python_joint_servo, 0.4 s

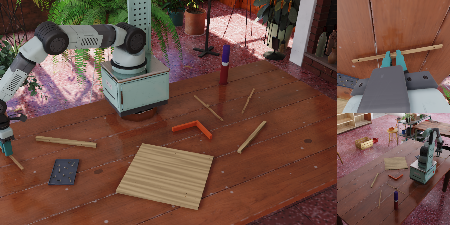R joints 74 70 -14 71 19 41 -18, 81 -615 31, -1 0 -100, -97 -24 1, 17. Camera 1553 -698 1068, -73 42 -54, 48 88 2
arm.servo_j([1.298, 1.215, -0.236, 1.243, 0.337, 0.723, -0.309])
arm.gripper.move(0.017)

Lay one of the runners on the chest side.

arm.servo_j([1.168, 1.036, -0.257, 1.553, 0.394, 0.602, -0.166])
arm.gripper.move(0.000)
